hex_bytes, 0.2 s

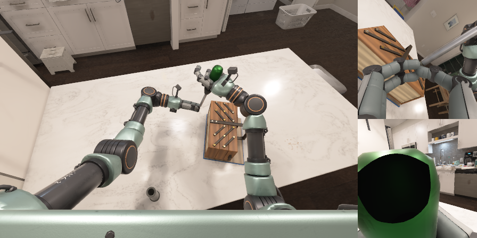R 66 370 471, -75 -16 64, 64 5 77, 0, tips 0 6 137, 12 -30 59, -12 -31 60. L 96 557 430, 98 16 -14, 2 -73 -68, 0, tips 0 6 128, 12 -4 129, -12 -5 130. Base. Head 0 56. Camera 785, 0 83 56, 100 0 0

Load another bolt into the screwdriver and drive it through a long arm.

800800800800800800FFF8008008008008008008008008007FD80C7FE800800800FFF800800800800800800800800800800800800800800
